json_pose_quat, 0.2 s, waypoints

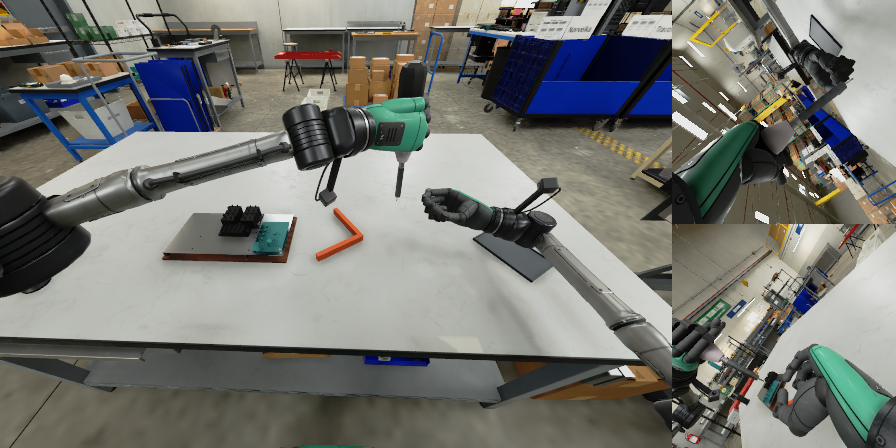R 579 -181 127, -33 94 7, 94 33 0, 3, tips 17 34 107, 18 60 108, 6 43 74, -10 41 66, -21 39 60. L 629 -115 286, 95 -32 -5, 32 95 6, 0, tips 15 -62 116, 21 -47 118, 4 -28 113, -9 -36 72, -23 -36 70. Base. Head 2 29. Camera 200 2 433, 73 2 -69, 3 -100 -1
{"right": {"position": [0.579, -0.181, 0.127], "rotation": [0.595, -0.395, -0.557, -0.423], "gripper": 0.003, "thumb": [0.017, 0.034, 0.107], "index": [0.018, 0.060, 0.108], "middle": [0.006, 0.043, 0.074], "ring": [-0.010, 0.041, 0.066], "little": [-0.021, 0.039, 0.060]}, "left": {"position": [0.629, -0.115, 0.286], "rotation": [0.685, 0.136, 0.710, -0.092], "gripper": 0.000, "thumb": [0.015, -0.062, 0.116], "index": [0.021, -0.047, 0.118], "middle": [0.004, -0.028, 0.113], "ring": [-0.009, -0.036, 0.072], "little": [-0.023, -0.036, 0.070]}, "base": [0.000, 0.000, 0.000], "head": [0.027, 0.505]}

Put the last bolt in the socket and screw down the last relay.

{"right": {"position": [0.591, -0.215, 0.133], "rotation": [0.596, -0.394, -0.558, -0.423], "thumb": [0.017, 0.034, 0.106], "ring": [-0.010, 0.040, 0.066]}, "left": {"position": [0.637, -0.067, 0.278], "rotation": [0.681, 0.107, 0.722, -0.060], "gripper": 0.001, "thumb": [0.026, -0.075, 0.108], "index": [0.019, -0.036, 0.112], "middle": [0.003, -0.026, 0.111], "ring": [-0.009, -0.039, 0.065], "little": [-0.021, -0.039, 0.059]}}
